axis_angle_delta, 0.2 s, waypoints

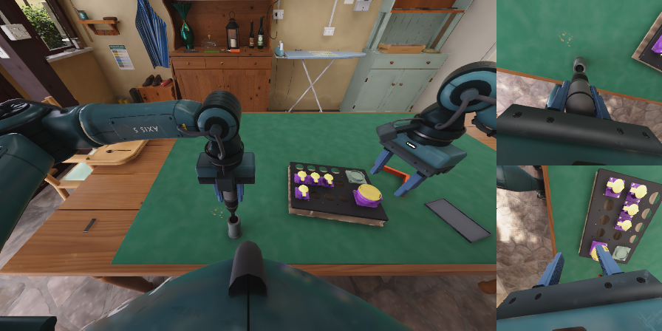R 370 -332 242, 0 0 -100, 97 26 0, 60. L 347 43 208, 1 0 -100, 1 -100 0, 35. Base. Head 0 44. Camera 112 0 539, 72 0 -70, 0 -100 0

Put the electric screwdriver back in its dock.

right position: 0.0 0.1 -0.1; rotation: 0.07 -0.62 0.78 0.3
left position: -0.1 -0.1 -4.9; rotation: -0.28 0.05 0.96 0.4; gripper: 2.5
base: 0.0 0.0 0.0
